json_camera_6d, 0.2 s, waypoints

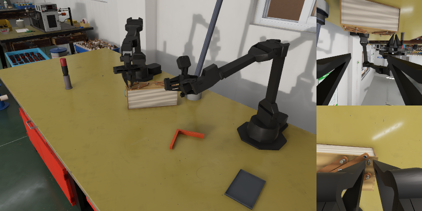R -154 -108 1211, 0 88 48, -95 15 -28, 13. L 63 -112 1040, -40 -20 90, -91 18 -36, 66. Camera 664, 1 -86 -50
{"right": {"position": [-0.154, -0.108, 1.211], "rotation": [0.314, 0.458, -0.832, -0.949, 0.147, -0.277], "gripper": 0.013}, "left": {"position": [0.063, -0.112, 1.040], "rotation": [0.091, 0.963, 0.256, -0.914, 0.183, -0.363], "gripper": 0.066}}

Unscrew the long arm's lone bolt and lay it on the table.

{"right": {"position": [-0.154, -0.107, 1.212], "rotation": [0.307, 0.461, -0.833, -0.952, 0.144, -0.271], "gripper": 0.013}, "left": {"position": [0.062, -0.112, 1.040], "rotation": [0.093, 0.962, 0.256, -0.914, 0.184, -0.362], "gripper": 0.066}}
